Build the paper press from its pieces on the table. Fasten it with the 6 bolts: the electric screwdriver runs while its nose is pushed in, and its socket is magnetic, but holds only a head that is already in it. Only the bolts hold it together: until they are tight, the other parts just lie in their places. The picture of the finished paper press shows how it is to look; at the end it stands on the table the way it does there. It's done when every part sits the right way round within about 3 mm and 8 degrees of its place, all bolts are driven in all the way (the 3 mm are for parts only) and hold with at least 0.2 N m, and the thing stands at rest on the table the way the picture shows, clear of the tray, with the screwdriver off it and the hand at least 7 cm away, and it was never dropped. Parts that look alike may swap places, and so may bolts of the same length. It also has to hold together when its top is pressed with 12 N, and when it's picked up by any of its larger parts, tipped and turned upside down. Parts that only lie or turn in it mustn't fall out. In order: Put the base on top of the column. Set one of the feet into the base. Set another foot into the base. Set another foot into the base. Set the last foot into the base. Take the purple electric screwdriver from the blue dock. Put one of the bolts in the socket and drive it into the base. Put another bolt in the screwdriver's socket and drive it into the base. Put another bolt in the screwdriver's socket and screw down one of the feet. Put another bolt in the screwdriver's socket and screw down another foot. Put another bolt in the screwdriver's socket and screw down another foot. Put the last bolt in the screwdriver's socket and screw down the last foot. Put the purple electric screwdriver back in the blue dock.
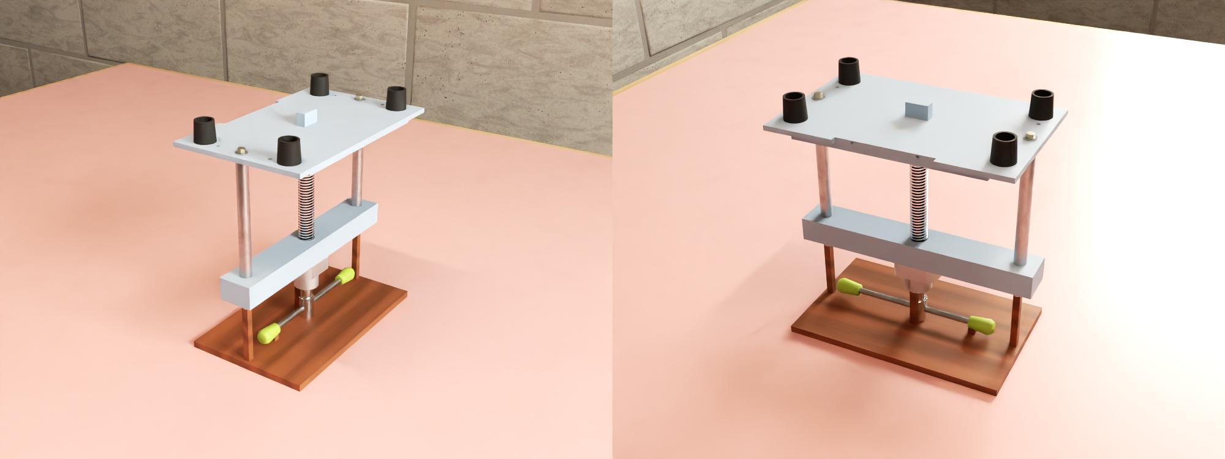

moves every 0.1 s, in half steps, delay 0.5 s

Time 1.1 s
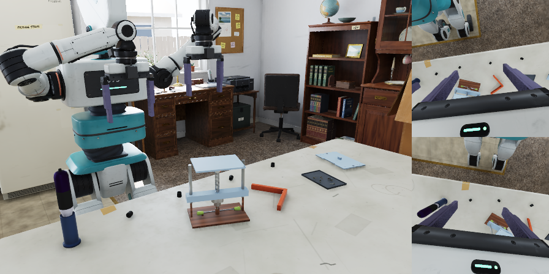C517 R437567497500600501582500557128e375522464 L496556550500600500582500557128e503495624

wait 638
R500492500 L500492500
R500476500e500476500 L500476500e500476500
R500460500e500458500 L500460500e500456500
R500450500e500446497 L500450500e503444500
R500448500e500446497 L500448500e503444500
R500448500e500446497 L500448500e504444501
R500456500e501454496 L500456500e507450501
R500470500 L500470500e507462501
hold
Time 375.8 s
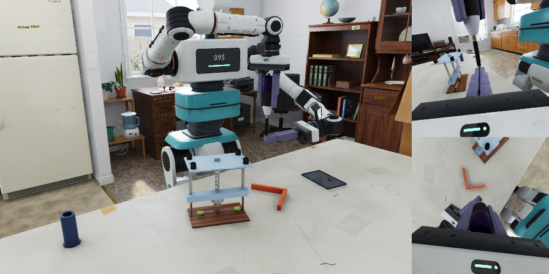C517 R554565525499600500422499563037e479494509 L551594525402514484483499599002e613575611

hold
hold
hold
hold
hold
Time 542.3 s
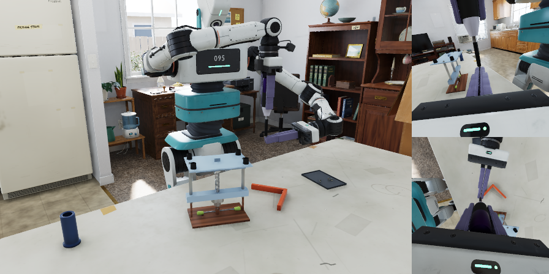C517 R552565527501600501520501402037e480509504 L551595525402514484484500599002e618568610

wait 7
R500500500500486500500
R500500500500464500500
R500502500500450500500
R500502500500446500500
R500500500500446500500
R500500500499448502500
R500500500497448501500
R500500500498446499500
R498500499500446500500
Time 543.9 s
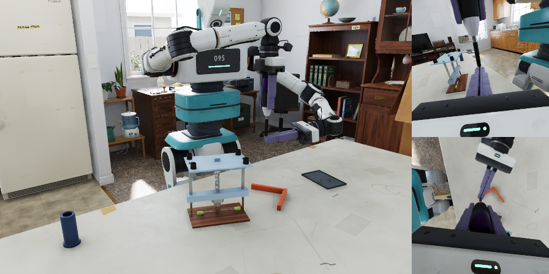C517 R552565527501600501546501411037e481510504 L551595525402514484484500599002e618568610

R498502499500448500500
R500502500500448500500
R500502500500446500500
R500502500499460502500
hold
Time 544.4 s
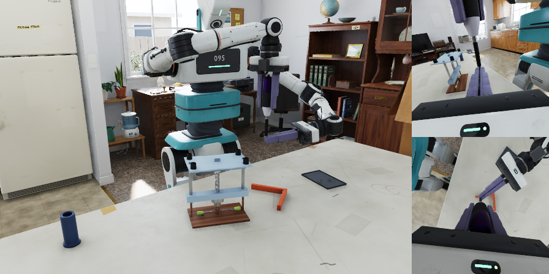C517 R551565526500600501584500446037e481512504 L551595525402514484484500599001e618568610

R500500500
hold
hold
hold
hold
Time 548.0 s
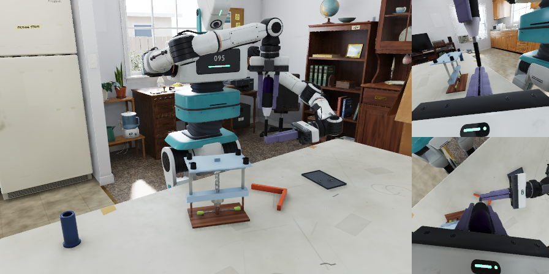C517 R551566526500600502596501473037e482513504 L551595525402514484484499599002e618568610

R500500500500552500500
R500500500501554498500
R500500500501554498500
R500498500498552499500
R500498500500550500500e497486503
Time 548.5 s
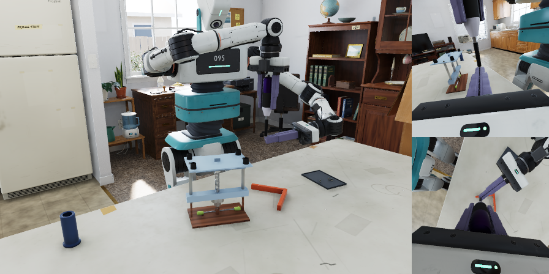C517 R551566526500600501571501430037e482511504 L552595525402514484484499599002e618568610

R500498500500532500500
hold
hold
hold
hold
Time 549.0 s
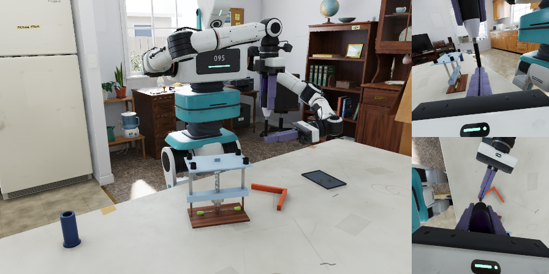C517 R552566527500600501529501404037e481509504 L551594525402514484484500599001e618568610

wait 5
R500498500
hold
R500498500498500499500
hold
hold
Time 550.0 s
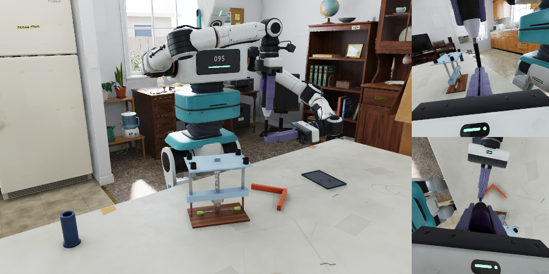C517 R552566527500600501520501402037e481509504 L552594525402514484484499599002e618569610

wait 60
L499500502498502499515
L499500502498502499510
L500500500500500500500
hold
hold
hold
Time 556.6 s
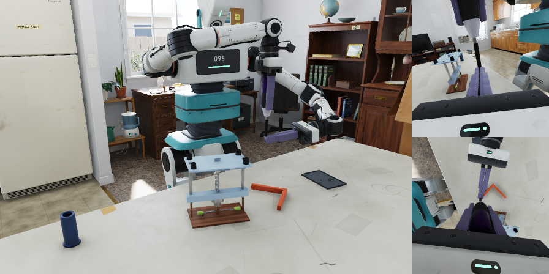C517 R552566527500600501520501402037e481509504 L552594525402514484484500599002e618569610

hold
R495484496 L516498502
R486468491500502500500 L540496506503500499500
R464466475500504500500 L554498509515494499500
R436478458500506500500 L555504507534486499500
R419488448500510500500 L543512505549480498500
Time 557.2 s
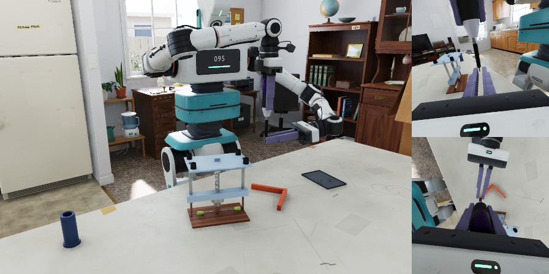C517 R552566527501600500520500402037e481509504 L551594525402514484484500599012e618569610

R415490446502510501500 L531518503558478497500
R415490446502508501500 L525520502560476498500
R416490445499510502500 L525520502559472500503
R416490445499510502500e412488496 L524520504559470502500
R416490445499508502500e409482504 L525520502556470503500
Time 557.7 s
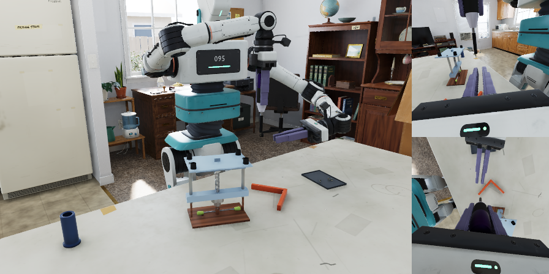C517 R542560520501600500516500401037e467507500 L563595527404518480477483596012e621564614

R414490444499510502500 L525520502556468503500
R414490442499510502500 L525520502556466503496
R414488444500510500500 L527518503555464507500
R411490445500510500500 L527520503552464508500
R417492447499508502500 L527520503552462508506
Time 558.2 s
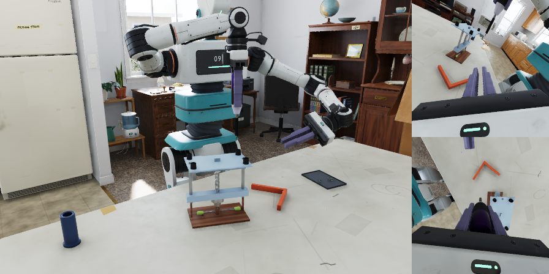C517 R519558504501600500507500400037e443507497 L570601527410532470457436563012e625557621

R424492450499508502500 L527520503552460508500
R445500463499506502500 L527520501550458509500
R469514479497504501500e475506510 L527520501547456510500e508472513
R488520492 L529518502545456512500
R498512499500500500500 L528518504545454512500
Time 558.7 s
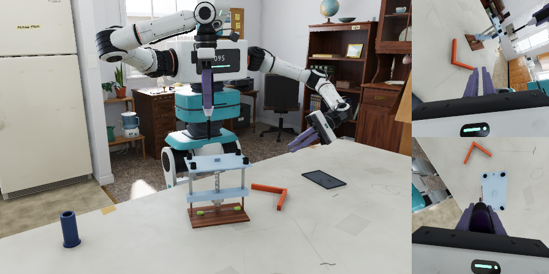C517 R495556489501600500498500400037e422510500 L578607528419545462449414507010e628551626

R500504500 L526520505544452514500
R500500500 L527518503541450515500
L527518503540450514500
L527518503538450513500
L528518504535448515500
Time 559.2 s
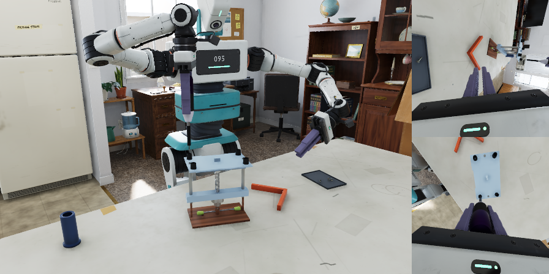C517 R484559482501600499494499400037e415513502 L585612529431557454467420450011e630544630

L528518504533446516500
L528518504532444518500
L528518504529444519500
L528518506527444518500
L528518506526442518500
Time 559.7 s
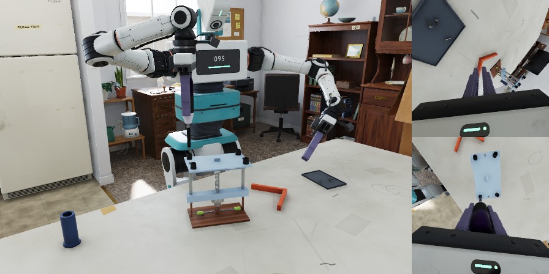C517 R484560482501600500494500400037e415513502 L592618530446567449509444418011e630540633

L528518506523440519500
L528518506522440521500e502480494
L528520506520442520500
L527522503517446517500
L518530504512460513500
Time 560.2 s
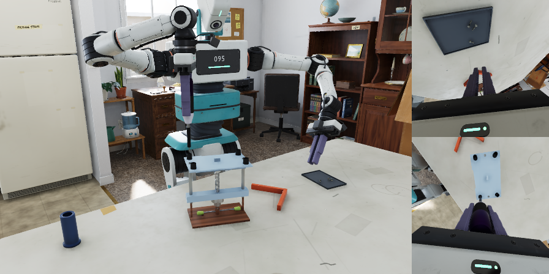C517 R485560482501600500494500400037e415513502 L600623532463574444559473424011e631536635

L509534503506478506500
L505532504503490503500
L502518501
L500508500
hold
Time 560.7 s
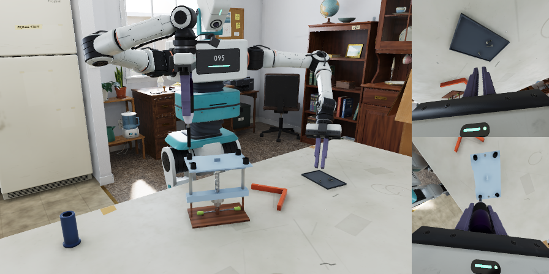C517 R485560482501600500494500400037e415512502 L607628533480580443592497462011e631533633

hold
hold
hold
hold
hold
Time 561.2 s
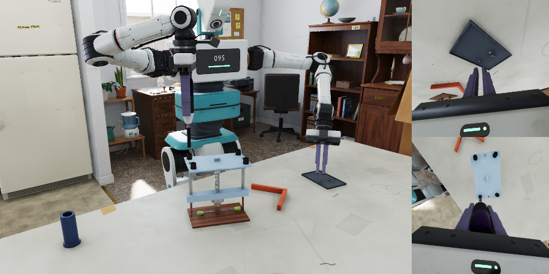C517 R484560482501600500494500400037e415512502 L607634533482581444595500469011e631535631

hold
hold
hold
hold
hold
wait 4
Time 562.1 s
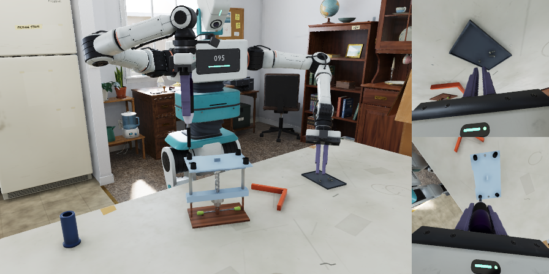C517 R485560482501600500494500400037e415512502 L607634533482581444595500469011e631535631

hold
hold
hold
hold
hold
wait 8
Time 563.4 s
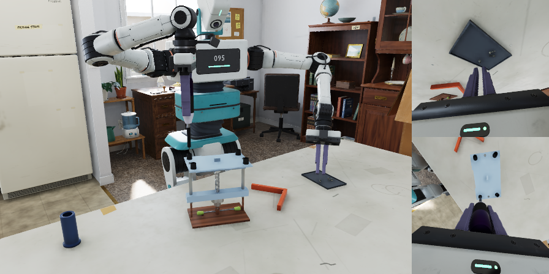C517 R485560482501600500494500400037e415512502 L607634533482581444595500469011e631535631

hold
hold
hold
hold
hold
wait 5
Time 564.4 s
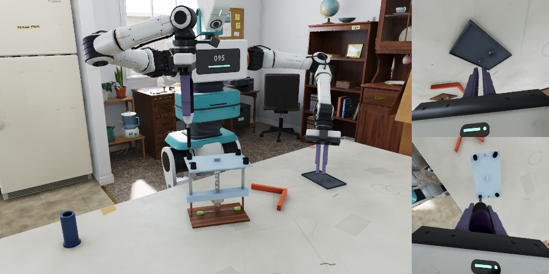C517 R485560482501600500494500400037e415512502 L607634533482581444595500469011e631535631

hold
hold
hold
hold
hold
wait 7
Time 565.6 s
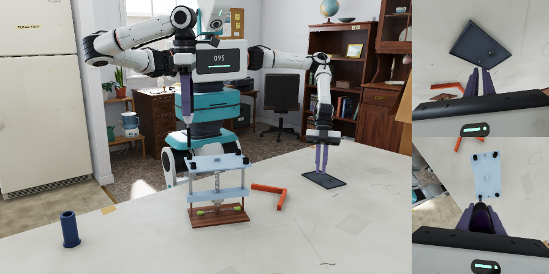C517 R485560482501600500494500400037e415512502 L607634533482581444595500469011e631535631

hold
hold
hold
hold
hold
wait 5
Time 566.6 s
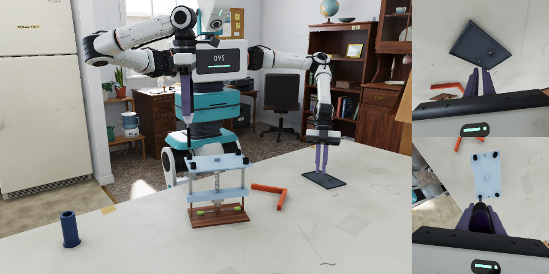C517 R485560482501600500494500400037e415512502 L607634533482581444595500469011e631535631

hold
hold
hold
hold
hold
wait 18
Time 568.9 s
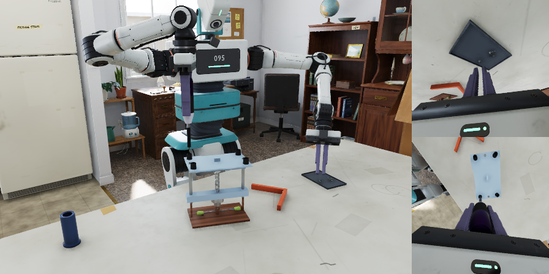C517 R485560482501600500494500400037e415512502 L607634533482581444595500469011e631535631

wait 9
R500500500
R499506502
R499510502
R500512500
R500510500
R499508502
R499506502
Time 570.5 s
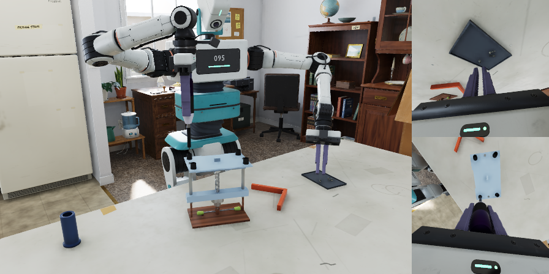C517 R485561482501600500494500400037e415513502 L607634533482581444595500469011e631535631

hold
R500500500
R500500500
R500502500
hold
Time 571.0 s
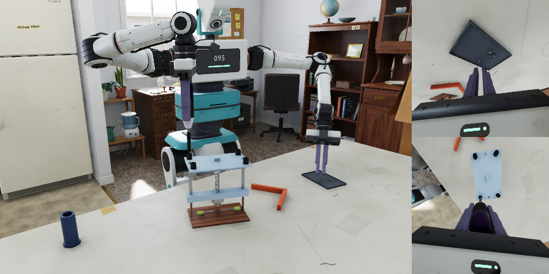C517 R484564482501600500494500400037e414514502 L607634533482581444595500469011e631535631

R500500500
hold
hold
R499498502
hold
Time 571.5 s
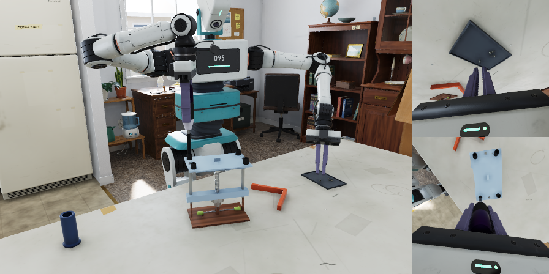C517 R484565482501600500494500400037e414514502 L607634533482581444595500469011e631535631

hold
hold
hold
hold
hold
hold
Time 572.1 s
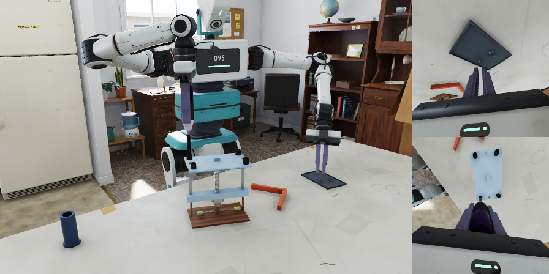C517 R484565482501600500494500400037e414515503 L607634533482581444595500469011e631535631

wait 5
R502500501
R502502501
R500502500
R500502500
R500502500
R500502500
R500502500
hold
hold
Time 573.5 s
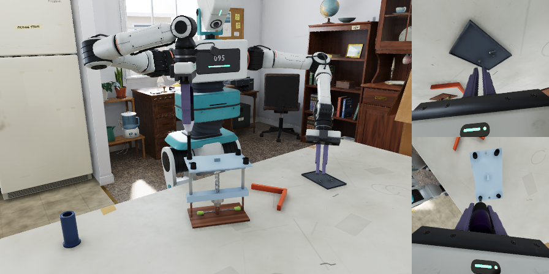C517 R484566482501600500494500400037e414515502 L607634533482581444595500469011e631535631

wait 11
R500502500
R500506500
R500510500
hold
R500508500
R500510500
hold
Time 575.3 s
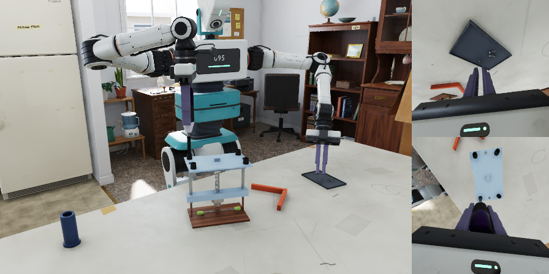C517 R484567482501600500494500400037e414515502 L607634533482581444595500469011e631535631

R500510500
R500510500
R500510500
R500510500
R500512500
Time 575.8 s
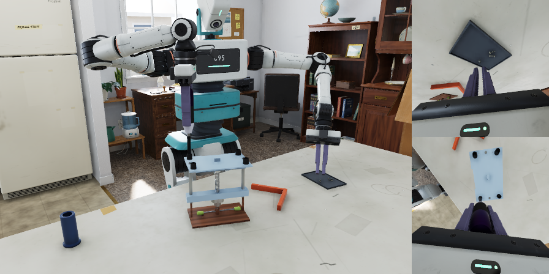C517 R484568482501600499494499400037e414516502 L607634533482581444595500469011e631535631

hold
hold
hold
hold
L501500498
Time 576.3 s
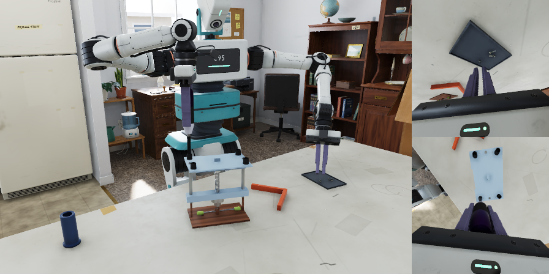C517 R484568482501600499494499400037e414516502 L607634534482580444595500469011e631535631

hold
hold
hold
R500510500e508556490
hold
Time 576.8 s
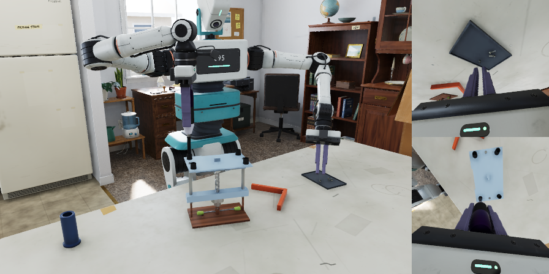C517 R484568482501600499494499400037e414516502 L607634534482580444595500469011e631535631

R501512498
hold
hold
R500512500
hold
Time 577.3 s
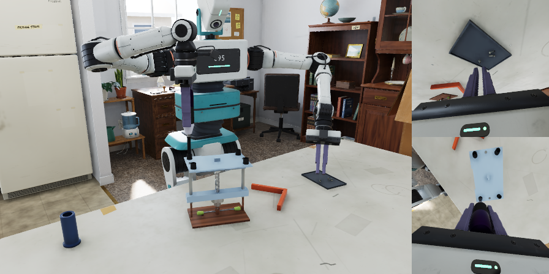C517 R485568482500600499494499400037e415522501 L608634533482581444595499469011e631535631

hold
hold
hold
R500512500
hold
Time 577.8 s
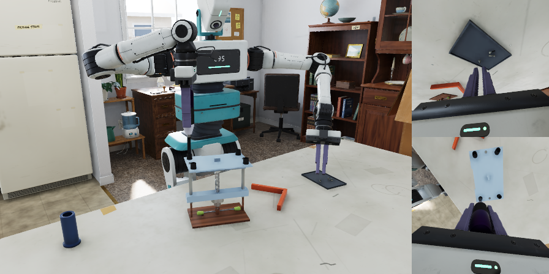C517 R484569482500600499494499400037e415523501 L608634533482580444595499469011e631535631

hold
R500512500
hold
hold
R500512500
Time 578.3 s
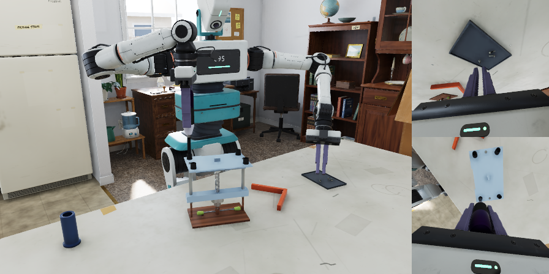C517 R484569482500600499494499400037e415523501 L607634533482580444595500469011e631535631

hold
hold
R500512500
hold
hold
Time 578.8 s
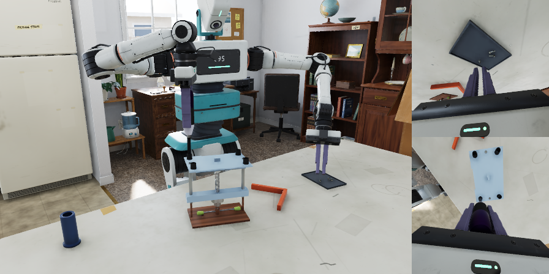C517 R484569482500600499494499400037e415523501 L607634533482580444595500469011e631535631

hold
R500512500
hold
hold
hold
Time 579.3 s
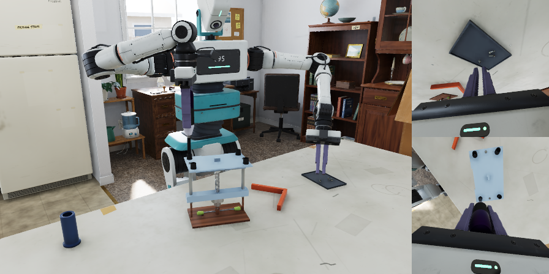C517 R484569482500600499494499400037e415523501 L607634533482580444595500469011e631535631

hold
hold
hold
hold
hold
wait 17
